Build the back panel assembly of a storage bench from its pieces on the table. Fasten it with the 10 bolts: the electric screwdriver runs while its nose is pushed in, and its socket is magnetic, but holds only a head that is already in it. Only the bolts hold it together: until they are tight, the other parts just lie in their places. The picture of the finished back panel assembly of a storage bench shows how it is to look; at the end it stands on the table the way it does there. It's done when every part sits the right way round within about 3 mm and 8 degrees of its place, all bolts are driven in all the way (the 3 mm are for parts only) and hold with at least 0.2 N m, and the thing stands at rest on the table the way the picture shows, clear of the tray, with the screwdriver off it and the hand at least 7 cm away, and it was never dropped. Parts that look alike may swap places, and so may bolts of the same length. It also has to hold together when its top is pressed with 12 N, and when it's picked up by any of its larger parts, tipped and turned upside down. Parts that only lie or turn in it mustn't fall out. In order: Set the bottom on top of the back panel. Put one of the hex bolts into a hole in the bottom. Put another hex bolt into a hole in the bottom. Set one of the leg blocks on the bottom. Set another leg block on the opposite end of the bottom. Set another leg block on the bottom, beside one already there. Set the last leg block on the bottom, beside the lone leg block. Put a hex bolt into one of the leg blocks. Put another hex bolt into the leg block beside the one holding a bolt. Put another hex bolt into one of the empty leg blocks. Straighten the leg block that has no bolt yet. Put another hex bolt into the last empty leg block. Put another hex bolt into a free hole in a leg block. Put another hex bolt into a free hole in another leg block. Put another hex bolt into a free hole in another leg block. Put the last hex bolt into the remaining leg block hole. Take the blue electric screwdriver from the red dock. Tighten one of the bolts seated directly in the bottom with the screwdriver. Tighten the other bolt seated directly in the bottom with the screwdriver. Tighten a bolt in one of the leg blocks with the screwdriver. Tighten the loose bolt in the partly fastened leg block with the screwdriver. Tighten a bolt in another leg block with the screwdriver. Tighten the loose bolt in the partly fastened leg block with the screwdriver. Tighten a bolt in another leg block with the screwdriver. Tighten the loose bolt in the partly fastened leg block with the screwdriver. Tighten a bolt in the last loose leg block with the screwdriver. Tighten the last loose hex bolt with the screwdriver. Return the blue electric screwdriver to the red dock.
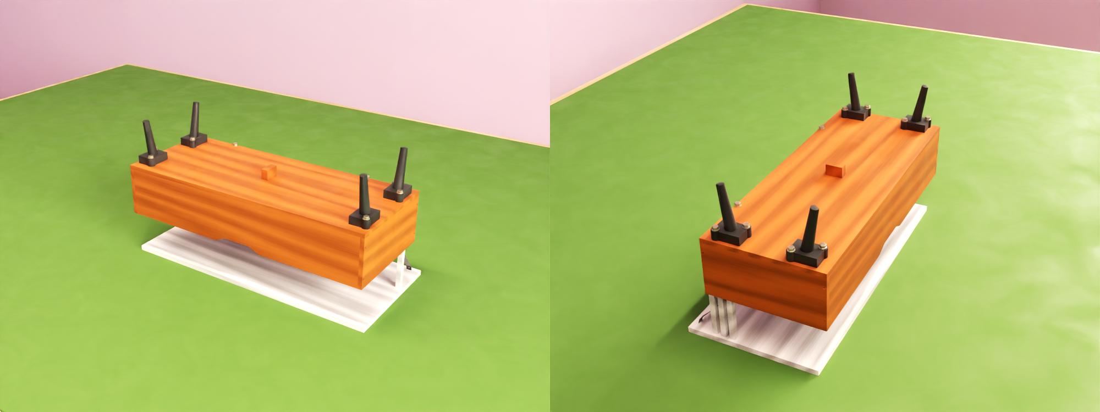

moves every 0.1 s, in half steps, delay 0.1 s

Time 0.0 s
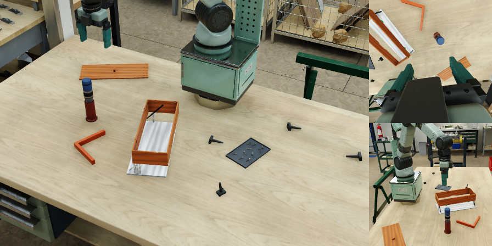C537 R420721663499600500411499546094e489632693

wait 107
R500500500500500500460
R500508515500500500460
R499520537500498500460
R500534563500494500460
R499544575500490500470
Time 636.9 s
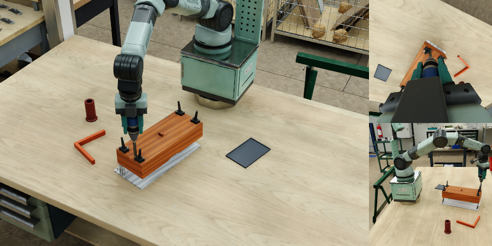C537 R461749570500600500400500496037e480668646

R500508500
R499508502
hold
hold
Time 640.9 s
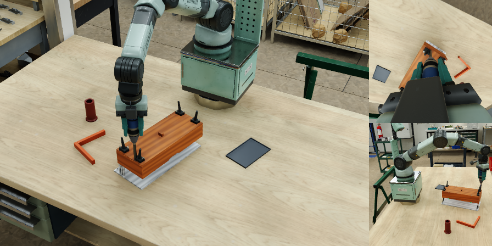C537 R461751570499600499400499496037e480668646

hold
hold
hold
hold
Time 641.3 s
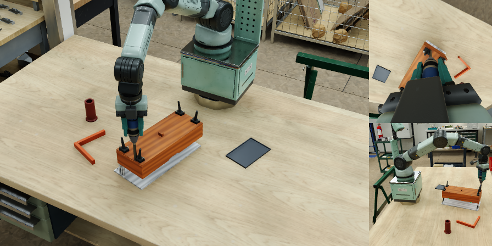C537 R460752570500600499400499495037e480668646

hold
hold
hold
hold
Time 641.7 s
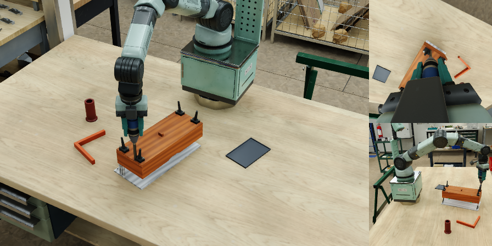C537 R461752570499600499400499496037e480668646

hold
hold
hold
hold
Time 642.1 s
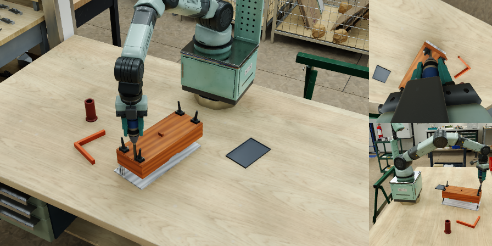C537 R461752570499600499400499496037e480668646

hold
hold
hold
hold
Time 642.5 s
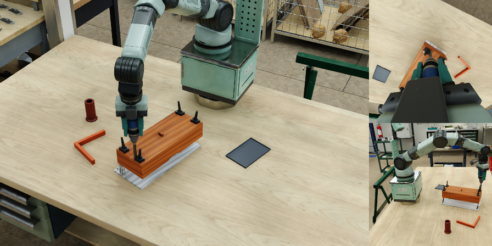C537 R461751570499600499400499496037e480668646

hold
hold
R501504502
R501500504496500499500
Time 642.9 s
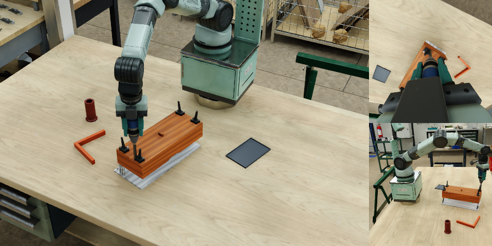C537 R461751570499600499400499496037e480668646

R499498510490500499500
R499500516482500499500e479466544
R497502524475500499500
R498502529470500497500
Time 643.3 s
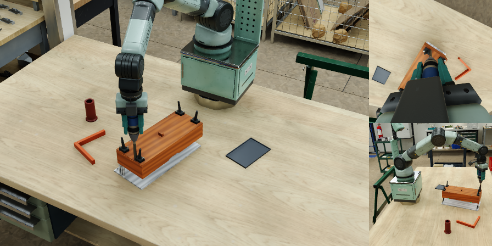C537 R460751572500600491400499496037e478663651

R497504530467500499500
R499506531467500499500
R500508529469500499500
R498506527473500498500
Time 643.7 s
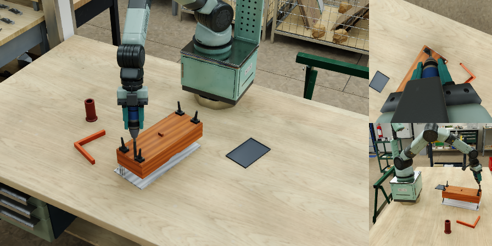C537 R460752578501594467400499496037e473654666

R499500518482500499500
R498492512490500499500
R498482506
R494476507
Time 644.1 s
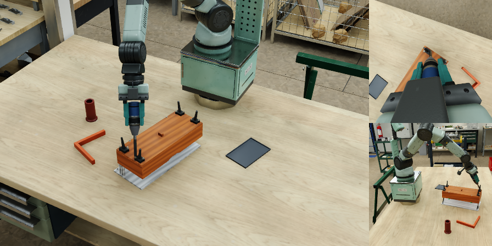C537 R460752582502588453400499495037e471651674

R493474504506500500500
R494474500513500500500
R494476498521500500500
R491482495527500502500
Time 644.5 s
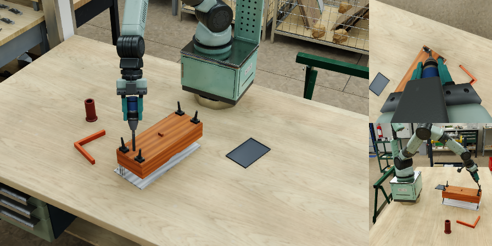C537 R459747583502590457400500496037e472649675

R489488495531500501500
R487490494533500501500
R485490494533500501500
R488488492530500503500
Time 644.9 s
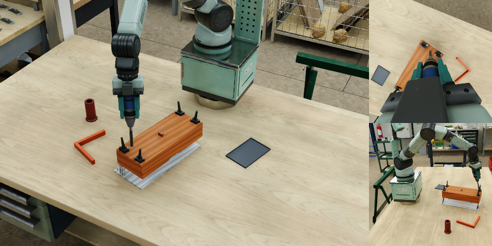C537 R457744582501597478400500496037e474652667

R490490493527500502500
R493494496520500502500
R494496498512500502500
hold
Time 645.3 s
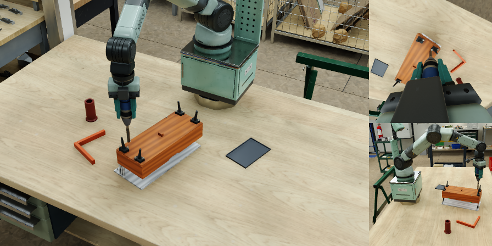C537 R454743581500600497400500496037e476659657

hold
hold
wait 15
R500500500
R498504501
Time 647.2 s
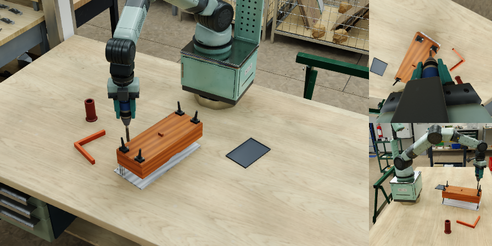C537 R454742581500600499400500496037e476660656

R498508501
R498510501
R498510499
R498508499
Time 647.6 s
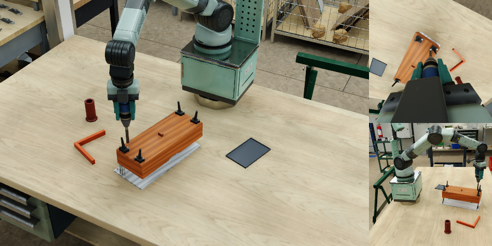C537 R453745581500600499400500496037e476660656

R498508499
R498508499
R500508500
R500510500
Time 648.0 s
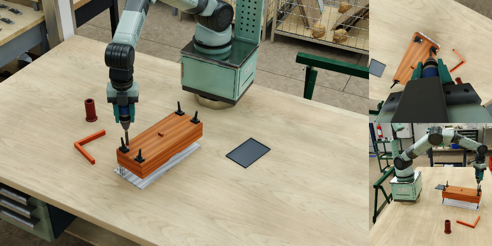C537 R453747581500600499400500496037e475661655

R500510500
R500506500
R502502501
R500502500
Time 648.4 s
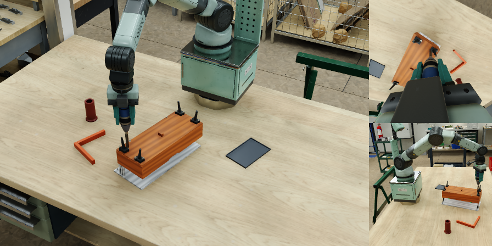C537 R453749581500600499400500496037e475662655

R501504498
R501504498
R500506500
R500508500
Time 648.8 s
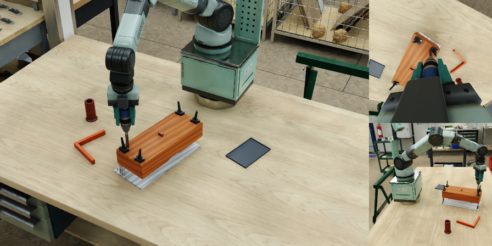C537 R453749581500600500400500496037e475662654

hold
R500508500
hold
hold
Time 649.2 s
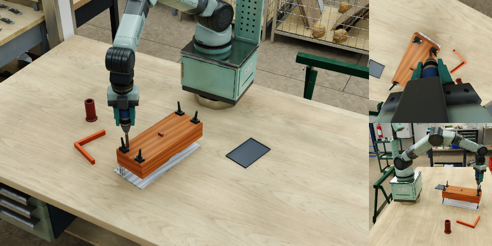C537 R453750581500600499400500496037e475663654

hold
hold
R502508501
hold
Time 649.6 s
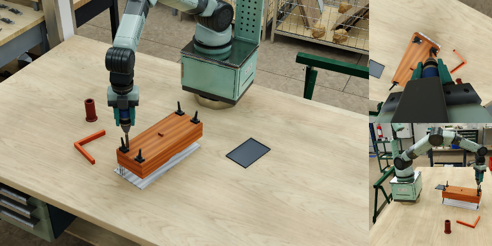C537 R453750581500600499400500496037e475663654

hold
R500508500501500498500
hold
hold
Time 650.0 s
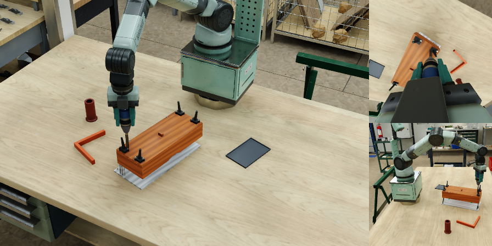C537 R453750581500600500400500496037e475663654

hold
hold
hold
R500508500
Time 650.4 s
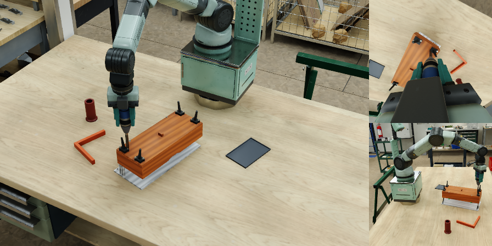C537 R453750581500600500400500496037e475663654

hold
hold
hold
R501508502
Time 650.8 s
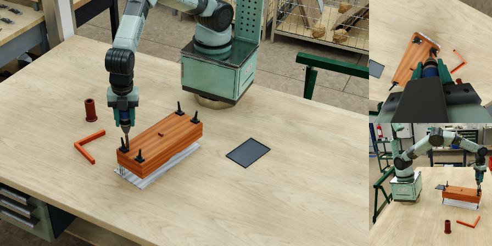C537 R453750581500600500400500496037e475663654

hold
hold
R500508500
hold
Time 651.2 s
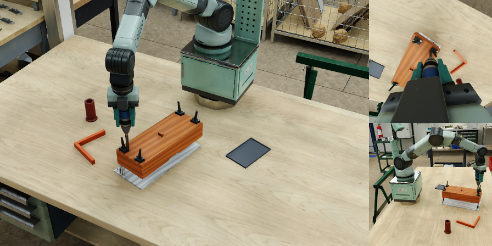C537 R453751581500600499400500496037e475663654

hold
R501508502
hold
R500508500
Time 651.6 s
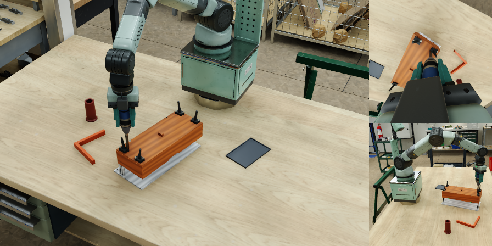C537 R453751581500600499400500496037e475663654

R500508500
hold
R499508502
hold
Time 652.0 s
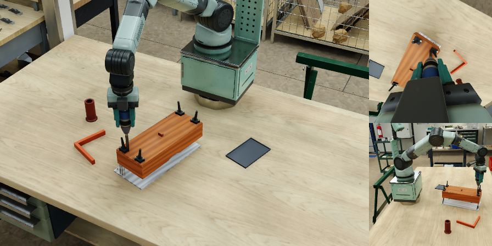C537 R453751581500600500400500496037e474663654

hold
R500508500
hold
R499510502
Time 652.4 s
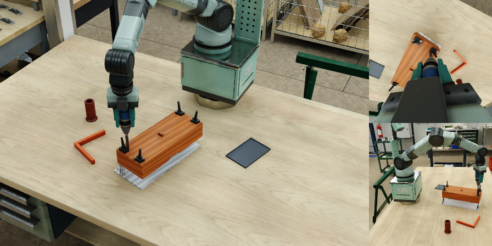C537 R453751581500600500400500496037e474664654

hold
hold
hold
hold
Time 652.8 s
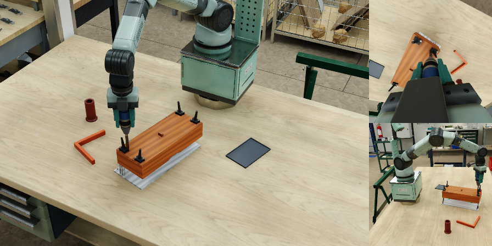C537 R453751581500600499400500496037e474664654

hold
hold
hold
hold
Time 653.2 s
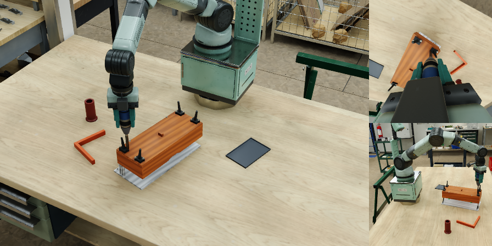C537 R453751581500600499400500495037e474664654

hold
hold
hold
hold
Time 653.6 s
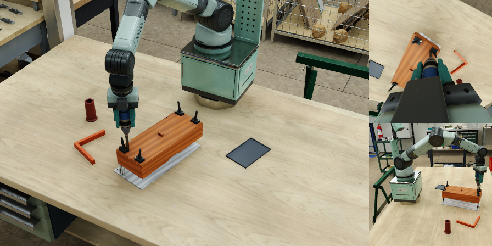C537 R453751581500600499400500496037e474664654

hold
hold
hold
hold
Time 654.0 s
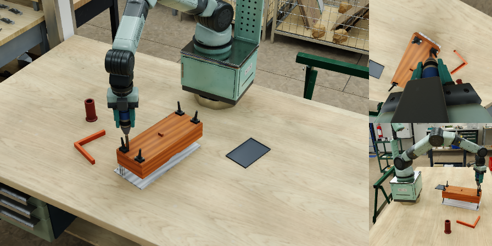C537 R453751581500600499400500496037e474664654

hold
hold
hold
hold
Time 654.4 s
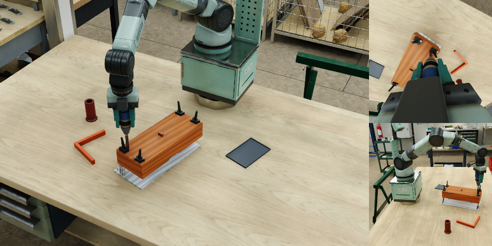C537 R453751581500600499400500496037e474664654

hold
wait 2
R500506500
R502502501499500502500
R504498501498500506500
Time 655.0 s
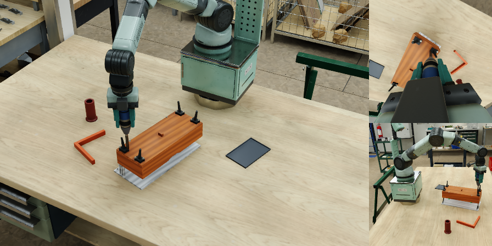C537 R453751581500600500400500496037e474664654

R511498503496500513500
R517502505496500522500
R525502506494500527500
R529504507493500531500
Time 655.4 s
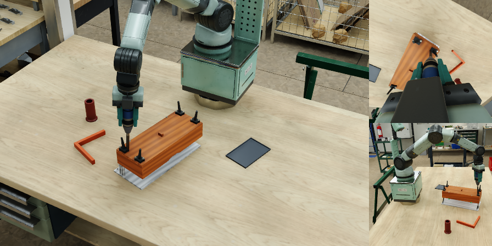C537 R455751582491600497401490496037e479658655

R531506507493500531500
R531506507493500531500e561472491
R530508505494500527500
R526506504495500524500
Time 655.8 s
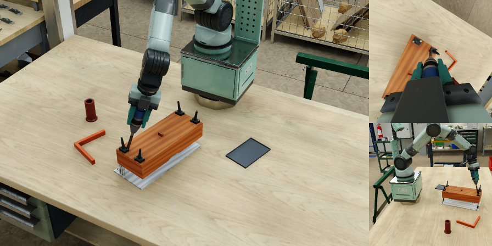C537 R462752583466594492406466497037e493650653

R520498502496500513500
R512488502
R508480502499500502500
R508474502
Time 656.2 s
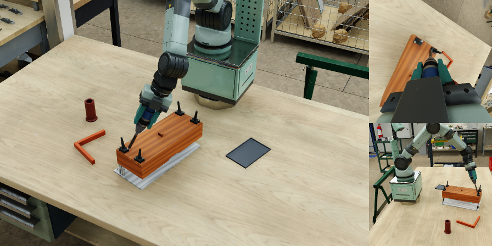C537 R466752583455589489411455498037e501647652

R506462502501500496500
R500452500503500490500
R486448498506498481500
R475448494506498473500
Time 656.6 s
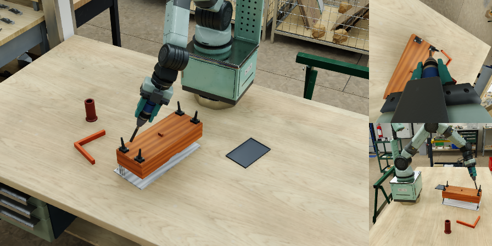C537 R467745584458590490409458498037e500644655

R457460491507500469500
R445474490507500469500
R442492491507500469500
R443502494507500471500
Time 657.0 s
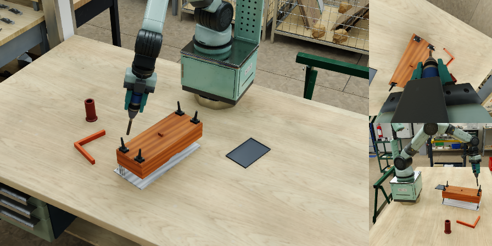C537 R458736582479598495402478495037e488648659

R447510495506500475500
R457514496504500478500
R470514497505500485500
R480512498503502489500
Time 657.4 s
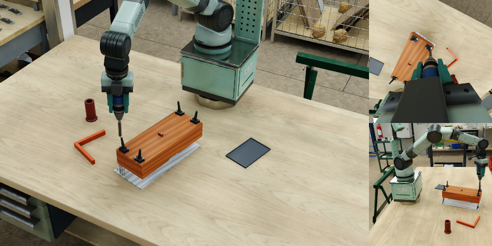C537 R448738581498600499400498495037e476660656

R490506499
hold
hold
hold
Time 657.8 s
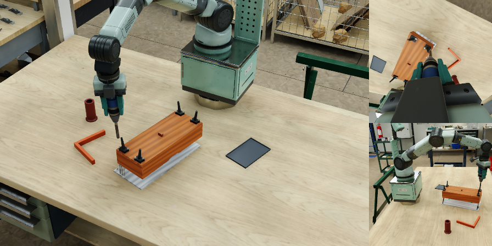C537 R445740581504600501400504496037e474664654

hold
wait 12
R502504499
R502508499
R502510501
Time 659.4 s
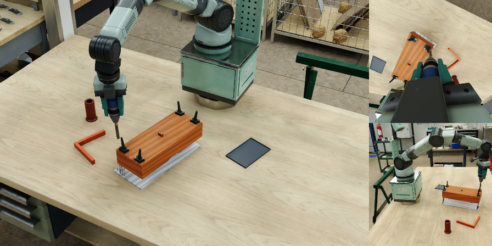C537 R445740581503600501400503496037e474664654

R500508500
R500508500
R500508500
R500508500
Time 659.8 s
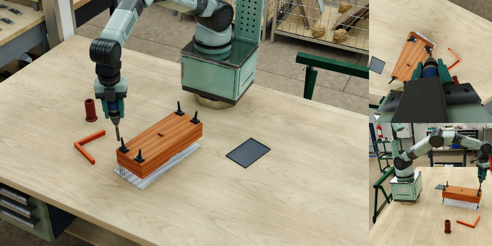C537 R445743581503600501400503496037e473665654

R500508500
R502508501
R502508501
R502508501
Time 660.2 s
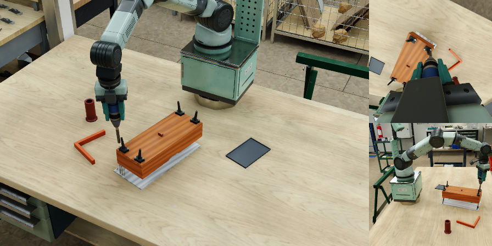C537 R445745581503600501400503496037e473666654

R502508501
R500508500
R499508502
R500508500
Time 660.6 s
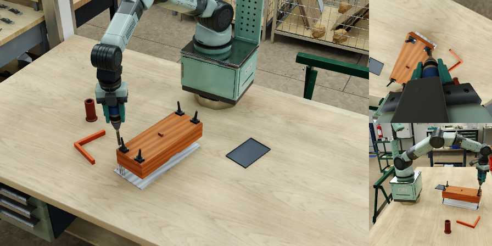C537 R445747581503600501400503496037e473666653

R500506500
R500504500
R500502500
R498504499
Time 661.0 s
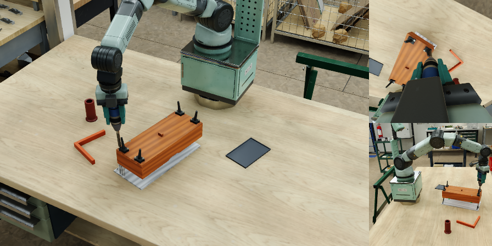C537 R445749581503600501400503496037e473667653

R499506498
R500508500
R502508501
R502510501
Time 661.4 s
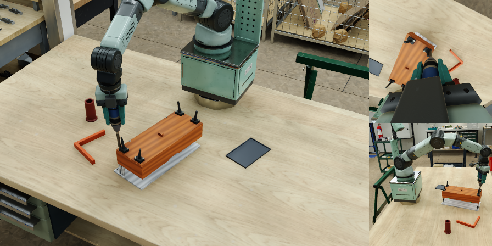C537 R445749581503600501400503496037e472667653

R502510501
hold
hold
hold
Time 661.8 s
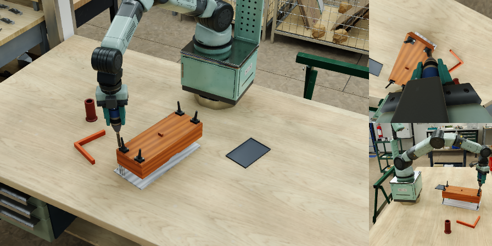C537 R445750581503600501400503496037e473667653

R502508501
hold
hold
hold
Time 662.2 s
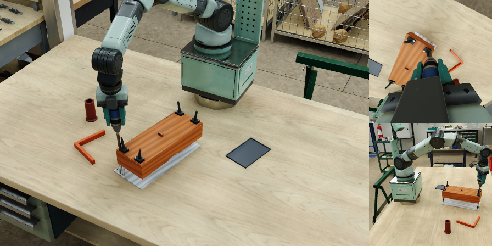C537 R445750581503600501400503496037e473667653

R500508500
hold
R500508500
hold
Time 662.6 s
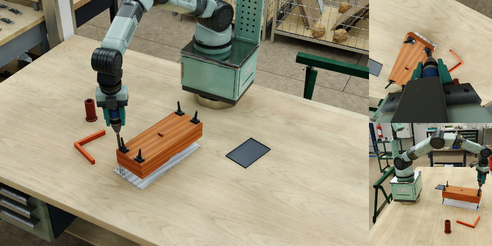C537 R445750581503600501400503496037e472667653

R500508500
hold
R500508500
R500508500
